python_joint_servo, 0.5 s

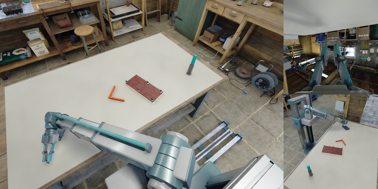R joints -32 70 138 133 58 -102 62, 460 480 67, -76 50 -42, -56 -83 1, 14. Torso joints 680. Base. Camera 18 130 902, 51 -33 -79, -54 -84 0
arm.servo_j([-0.563, 1.224, 0.138, 0.133, 1.015, -1.775, 1.082])
arm.gripper.move(0.014)
torso.move(0.680)
base.move(0.000, 0.000, 0.000)

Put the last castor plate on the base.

arm.servo_j([-0.409, 1.305, 0.115, 0.110, 0.782, -1.813, 1.086])
arm.gripper.move(0.009)
